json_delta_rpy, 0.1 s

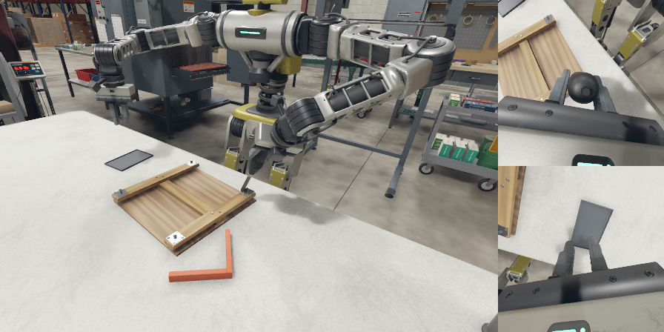R 411 -311 172, 0 0 -100, 58 -82 0, 24. L 328 200 176, -30 -63 -71, -71 65 -28, 36. Base. Camera 857 522 481, -73 -49 -48, -58 82 4

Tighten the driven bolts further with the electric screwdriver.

{"left": {"position": {"x": -0.7, "y": -0.9, "z": 7.4}, "rotation": {"roll": 0.3, "pitch": 0.1, "yaw": 0.0}, "grip": 0.23}}
